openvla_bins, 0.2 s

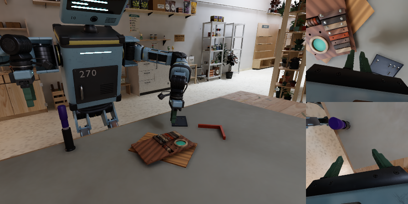R -478 -6 676, 3 95 32, 49 26 -83, 85. L 107 97 925, -9 95 31, -6 -31 95, 16. Base. Camera 472, -3 -95 -31

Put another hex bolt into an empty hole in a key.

128 128 128 128 128 128 198 134 117 157 129 147 94 38 128 128 128
